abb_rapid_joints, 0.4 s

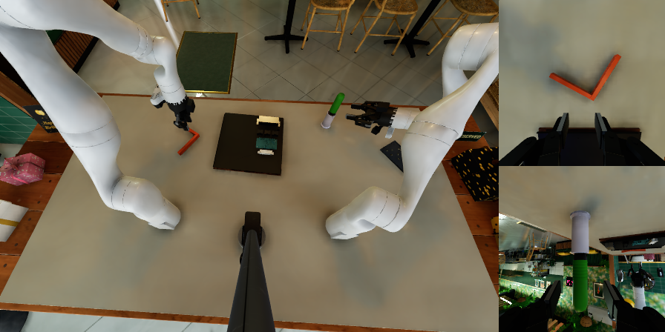R joints -26 56 31 107 -78 100 -15, 511 -404 147, 47 82 -34, -87 50 0, 60. L joints 6 21 0 116 0 44 -93, 420 290 143, 0 0 -100, 100 -6 0, 38. Camera -98 3 805, 45 2 -89, 5 -100 0
T_ROB_R: MoveAbsJ [-26.1,55.9,31.3,107.1,-78.5,99.6,-14.6], vmax, fine, tool0;
T_ROB_R: g_MoveTo 60.3;
T_ROB_L: MoveAbsJ [6.3,20.5,0.1,116.1,-0.1,43.6,-92.6], vmax, fine, tool0;
T_ROB_L: g_MoveTo 38.3;

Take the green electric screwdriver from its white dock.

T_ROB_R: MoveAbsJ [-25.4,56.2,30.8,107.5,-79.5,99.0,-14.2], vmax, fine, tool0;
T_ROB_L: MoveAbsJ [6.2,20.6,0.0,116.0,-0.2,43.7,-92.4], vmax, fine, tool0;
